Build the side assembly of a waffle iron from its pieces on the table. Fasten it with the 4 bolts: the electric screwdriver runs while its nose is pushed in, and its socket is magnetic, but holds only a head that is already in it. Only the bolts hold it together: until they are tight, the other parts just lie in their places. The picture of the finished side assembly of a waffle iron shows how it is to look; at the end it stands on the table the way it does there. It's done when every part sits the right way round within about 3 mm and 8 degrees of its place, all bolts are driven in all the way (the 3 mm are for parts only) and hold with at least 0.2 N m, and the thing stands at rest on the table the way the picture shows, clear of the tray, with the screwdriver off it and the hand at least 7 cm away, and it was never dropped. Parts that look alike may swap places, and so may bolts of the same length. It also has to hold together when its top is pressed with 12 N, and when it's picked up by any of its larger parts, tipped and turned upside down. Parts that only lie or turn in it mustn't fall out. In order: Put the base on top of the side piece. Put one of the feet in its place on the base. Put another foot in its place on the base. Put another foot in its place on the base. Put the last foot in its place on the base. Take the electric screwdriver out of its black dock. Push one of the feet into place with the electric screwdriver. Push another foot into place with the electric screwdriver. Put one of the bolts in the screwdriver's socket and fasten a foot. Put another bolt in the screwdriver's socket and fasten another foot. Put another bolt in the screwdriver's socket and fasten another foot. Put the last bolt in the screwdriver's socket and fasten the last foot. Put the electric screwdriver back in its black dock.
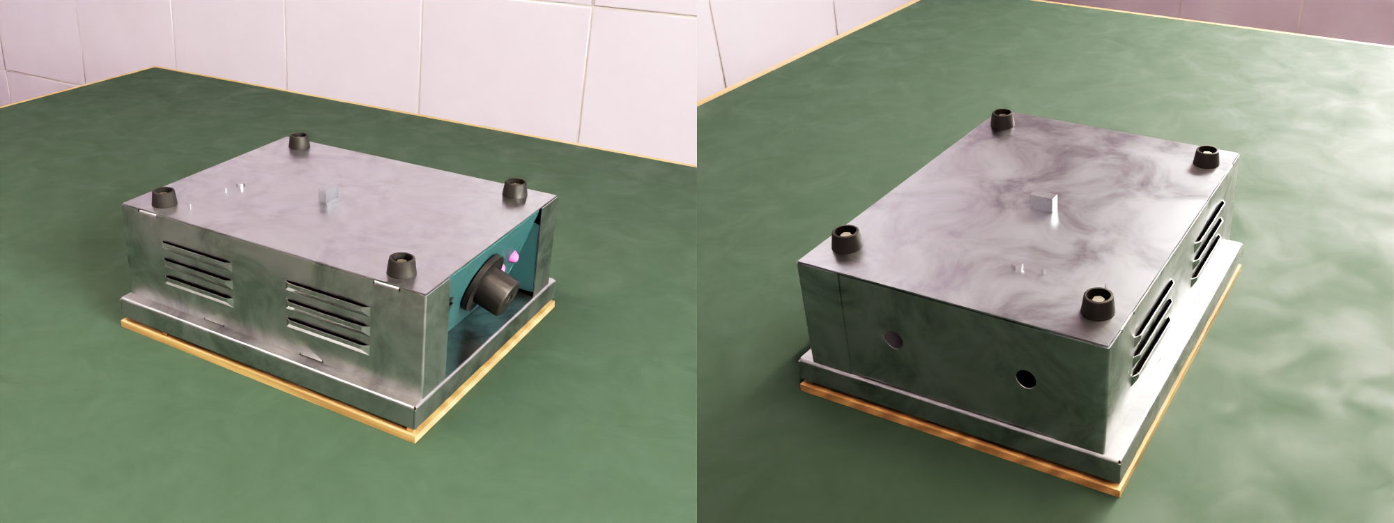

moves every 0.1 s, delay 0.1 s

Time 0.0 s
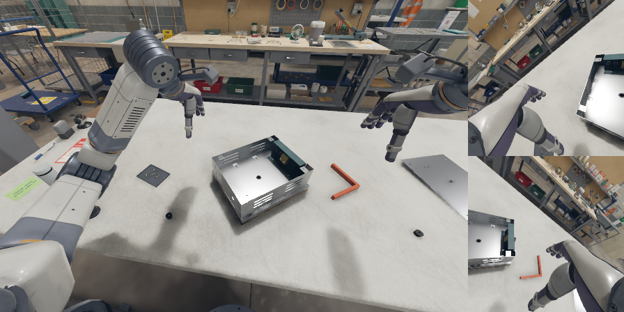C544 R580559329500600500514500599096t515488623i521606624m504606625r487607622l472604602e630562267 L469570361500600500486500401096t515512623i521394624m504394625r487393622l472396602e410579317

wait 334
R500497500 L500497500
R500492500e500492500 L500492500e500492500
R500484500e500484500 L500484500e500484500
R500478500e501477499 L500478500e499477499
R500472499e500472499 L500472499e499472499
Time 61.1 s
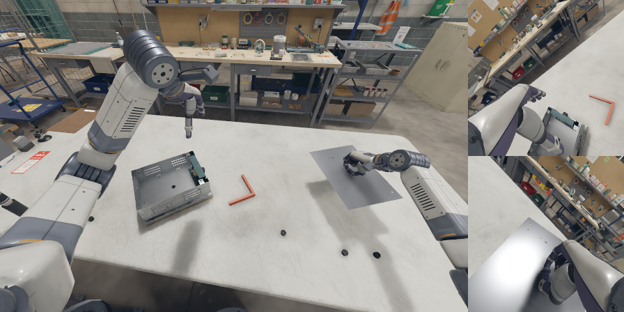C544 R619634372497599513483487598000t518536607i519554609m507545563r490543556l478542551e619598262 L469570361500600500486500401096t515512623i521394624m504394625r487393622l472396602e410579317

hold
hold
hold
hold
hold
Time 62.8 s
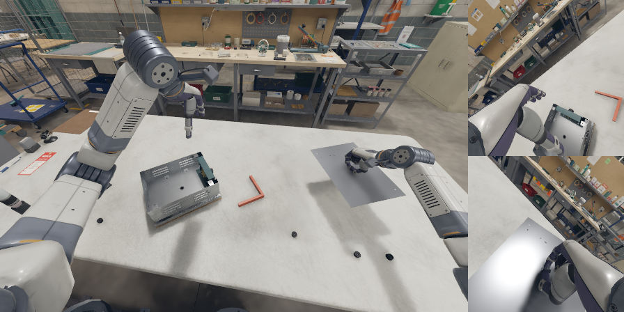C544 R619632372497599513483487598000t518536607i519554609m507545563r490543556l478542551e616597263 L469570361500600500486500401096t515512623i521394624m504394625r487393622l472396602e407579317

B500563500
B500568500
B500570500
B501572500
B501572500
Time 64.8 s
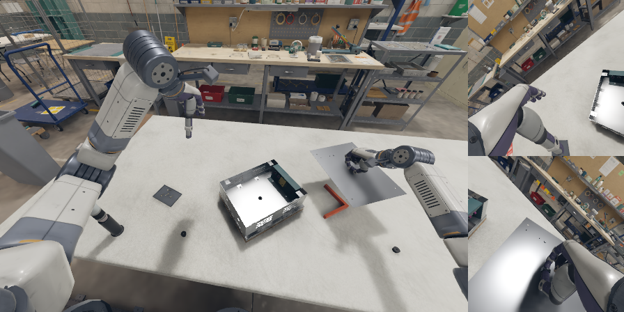C544 R619632372497599513483487598000t517536607i519554609m507545563r490543556l478542551e619597262 L469570361500600500486500401096t515512623i521394624m504394625r487393622l472396602e409579317

hold
hold
hold
hold
R499497499
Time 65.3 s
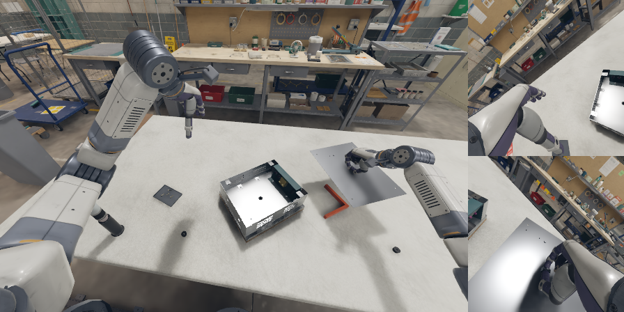C544 R619632372497599513483487598000t517536607i519554609m507545563r490543556l478542551e619597262 L469570361500600500486500401096t515512623i521394624m504394625r487393622l472396602e410579317

hold
hold
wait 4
R496495499500498500500
R489491497500494500500
R480488495500488500500
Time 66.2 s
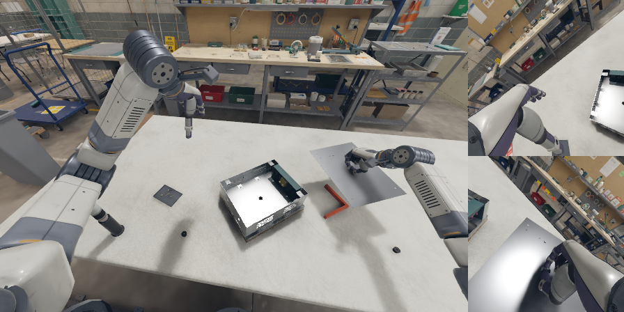C544 R618631372496599513480487597000t518536607i519554609m507545563r490543556l478542551e619597262 L469570361500600500486500401096t515512623i521394624m504394625r487393622l472396602e410579317

R471487494500483499500
R466489493500480499500
R463490493500479499500
R464492492499479500500
R464493492499479500500
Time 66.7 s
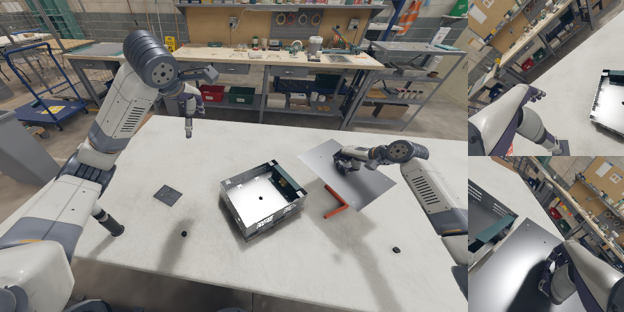C544 R602627369494599511451488586000t517536607i519554609m507545563r490543556l478542551e619597264 L469570361500600500486500401096t515512623i521394624m504394625r487393622l472396602e410579317

R464495492499479500500
R463497492500478499500i504482485
R463497493500478499500
R464497493500479499500
R463498492499479500500
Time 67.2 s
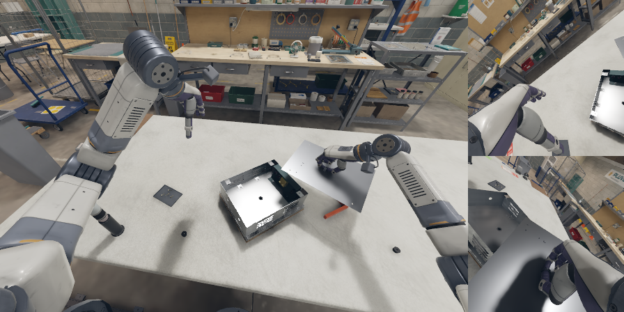C544 R585627365492599508423489563000t517536607i519554609m507545563r490543556l478542551e615598269 L469570361500600500486500401096t515512623i521394624m504394625r487393622l472396602e410579317

R463498492499479500500
R463498492500478500500
R464499493500479499500
R464500493500479499500
R464500492499479499500
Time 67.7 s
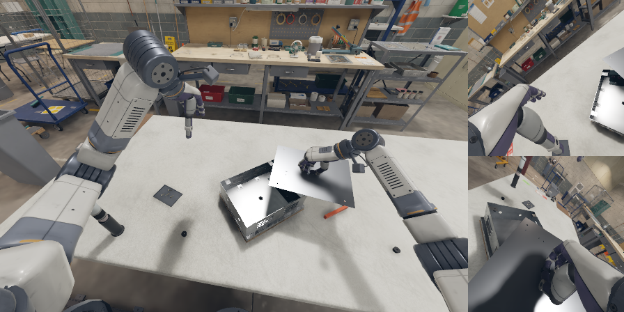C544 R567627361491599505406490532000t517536607i519554609m507545563r490543556l478542551e608598276 L469570361500600500486500401096t515512623i521394624m504394625r487393622l472396602e410579317

R463500491499478500500t502517490
R464500492499479500500
R463502492500479499500
R463502492500479499500
R462503492500478499500
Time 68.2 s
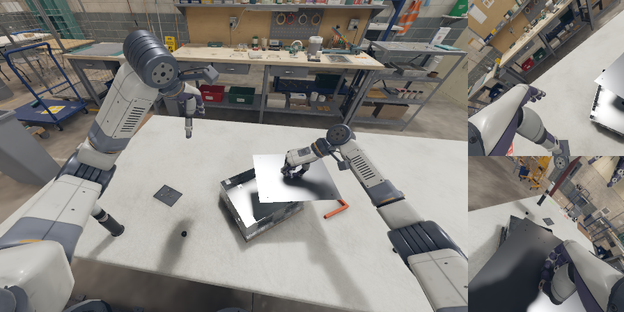C544 R549629357491600501400491497000t517536607i519554609m507545563r490543556l478542551e599598285 L469570361500600500486500401096t515512623i521394624m504394625r487393622l472396602e410579317

R463503492499478499500
R464504492500479499500
R464505492500479499500
R466507493500480500500
R471509494499483500500
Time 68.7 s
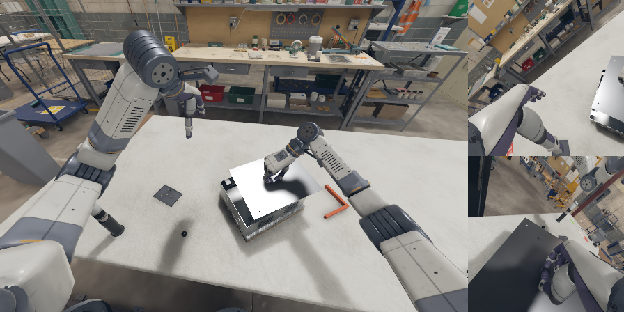C544 R532632354493600498408492462000t517536607i519553609m507545563r490543556l478542551e586597293 L469570361500600500486500401096t515512623i521394624m504394625r487393622l472396602e410579317

R479513496499488500500
R489516498
R497515500
hold
R501500500501500500500
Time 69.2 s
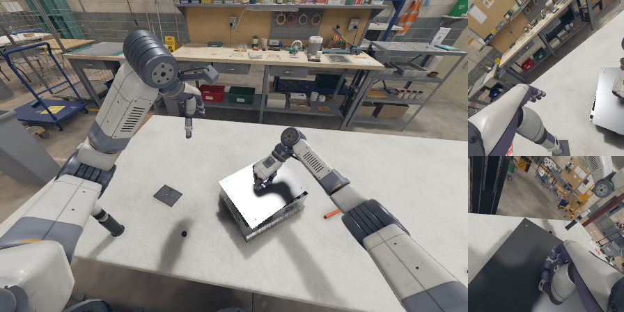C544 R526640353493600496412492452000t517536607i519553609m507545563r490543556l478542551e580598295 L469570361500600500486500401096t515512623i521394624m504394625r487393622l472396602e410579317

hold
hold
hold
hold
hold
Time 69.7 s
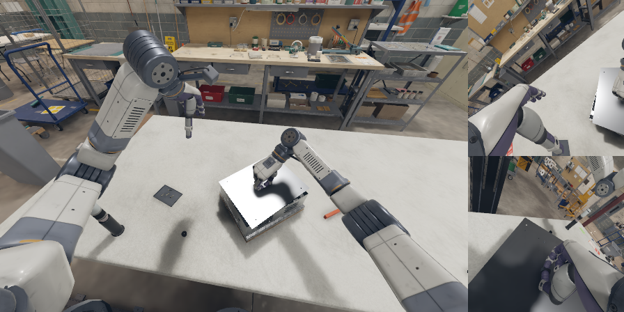C544 R526640353493600497413492452000t517536607i519553609m507545563r490543556l478542551e580598295 L469570361500600500486500401096t515512623i521394624m504394625r487393622l472396602e410579317

hold
hold
hold
hold
Rt503517490
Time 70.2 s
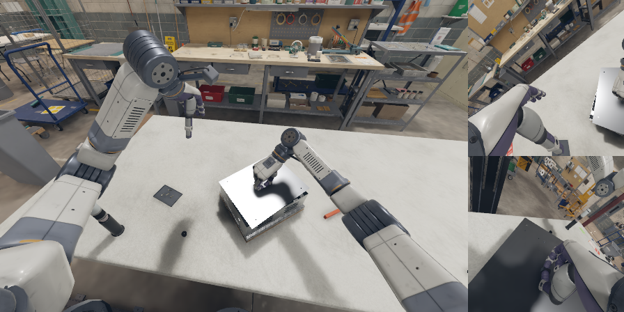C544 R526640353493600497413492452000t517536607i519553609m507545563r490543556l478542551e580598295 L469570361500600500486500401096t515512623i521394624m504394625r487393622l472396602e410579317

hold
hold
hold
hold
hold
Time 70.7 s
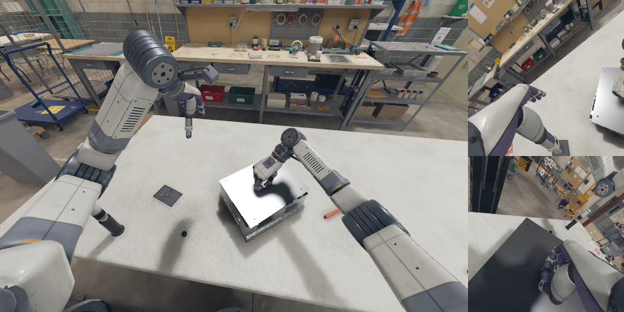C544 R526640353493600497413492452000t517536607i519553609m507545563r490543556l478542551e580598295 L469570361500600500486500401096t515512623i521394624m504394625r487393622l472396602e410579317

hold
hold
hold
hold
hold
hold
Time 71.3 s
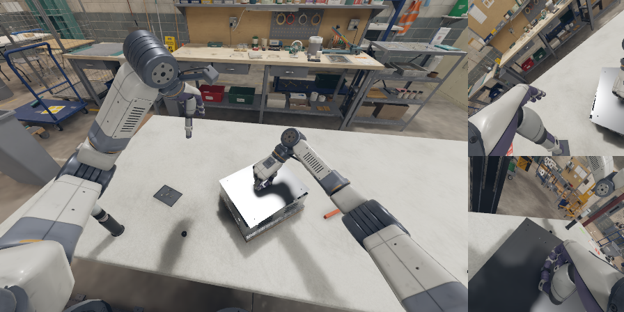C544 R526640353493600497413492452000t517536607i519553609m507545563r490543556l478542551e580598295 L469570361500600500486500401096t515512623i521394624m504394625r487393622l472396602e410579317

R500498500499502499500
R501499501497505499500
R502501502496506498500
R503501502496506499500
R502502501497505499500
R501503500498504499500
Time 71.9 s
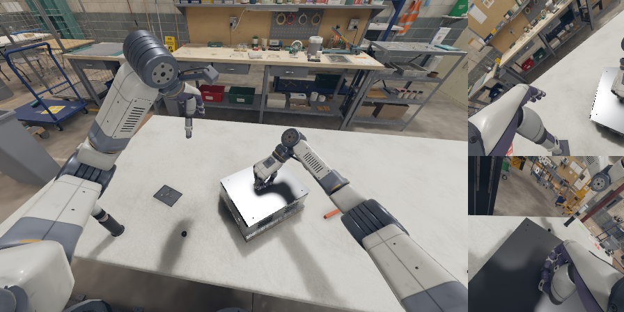C544 R527641353494600492409491459000t517536607i519553609m507545563r490543556l478542551e579598295 L469570361500600500486500401096t515512623i521394624m504394625r487393622l472396602e410579317

R501505500499502499500
R500504500
R500504500
R499504499
R499504499
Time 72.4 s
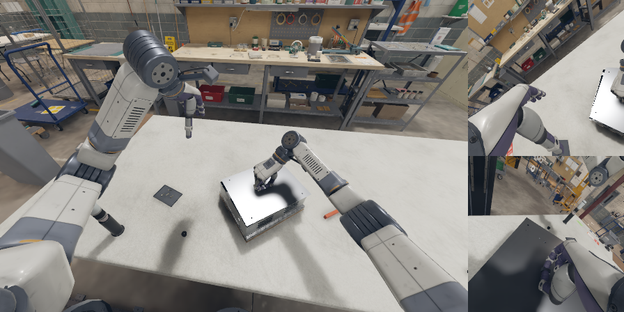C544 R528644353495599491408492462000t517536607i519553609m507545563r490543556l478542551e579599295 L469570361500600500486500401096t515512623i521394624m504394625r487393622l472396602e410579317

R498503498
R497502498
R497502497
R497501498
R499501499
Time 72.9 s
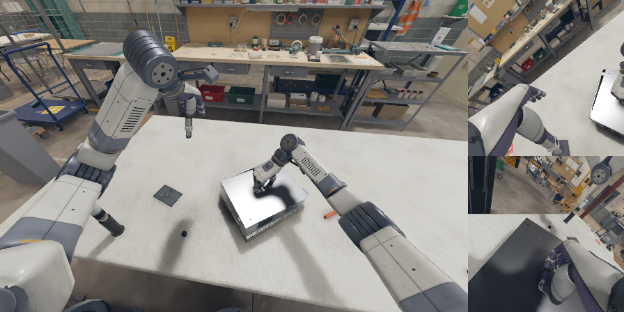C544 R526646353495599491408492462000t517536607i519553609m507545563r490543556l478542551e578600294 L469570361500600500486500401096t515512623i521394624m504394625r487393622l472396602e410579317

R499500500
R500500500
hold
R500501500t502514492i503486489m500500501
R501502500t501506497i501498498r500500501l500500501
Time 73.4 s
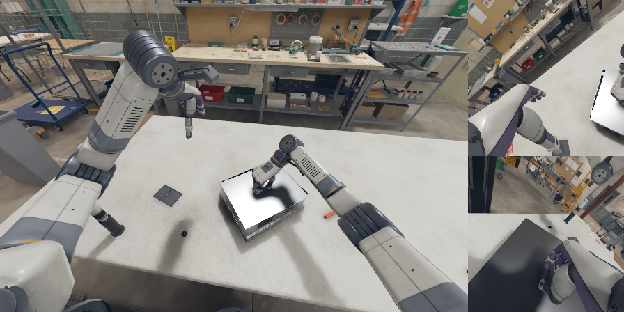C544 R526646353495599491408492462000t518537606i520548604m507545563r490543556l478542551e578600295 L469570361500600500486500401096t515512623i521394624m504394625r487393622l472396602e410579317

R499504499t500495502i498512505m500499504r500498504l501499503
R498501499t499486502i497522504m500499506r500499505l501498505
R499498499t499483503i498517503m499500506r500499505l501498506e504498500
R500493499t500484503i498512501m499500506r500499505
R501485500t500496501i499503500m500499505r500499505l500499503
